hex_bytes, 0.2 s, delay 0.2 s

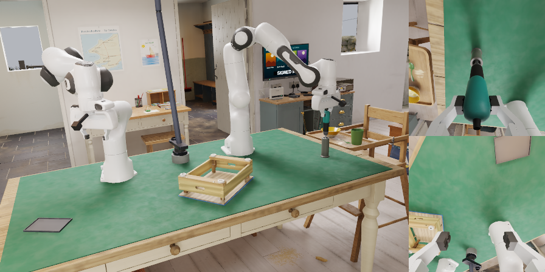R -444 331 1275, 0 100 0, -93 0 36, 78. L 619 410 1764, -1 100 1, -81 0 -58, 35. Camera 650, -2 27 96, 100 6 0

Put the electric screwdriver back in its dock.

800800800800800800077806803834800800800B11
